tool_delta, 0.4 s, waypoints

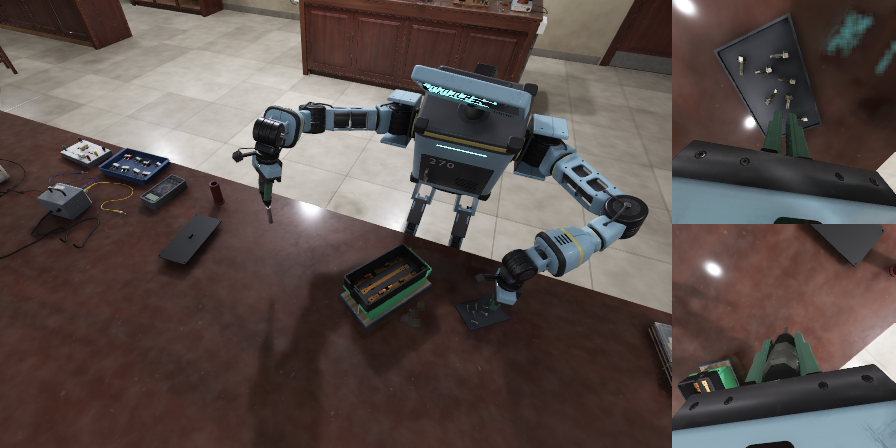R -215 712 822, -17 98 -11, -53 0 85, 29. L 526 974 587, 0 100 0, 30 0 95, 7. Base. Camera 1009, 1 72 70, 100 -1 0

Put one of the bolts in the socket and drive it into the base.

R500500499500500500490 L509502506500500494501
